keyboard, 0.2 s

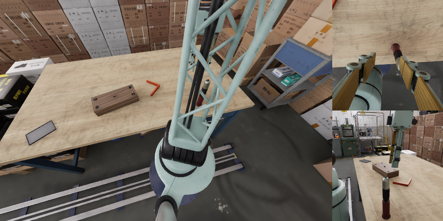R 188 372 565, 5 99 -14, 100 -4 6, 62. Base. Camera 668, 0 82 57, 100 0 0

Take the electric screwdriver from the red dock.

> d28 f2 s20 i3 e8 j1
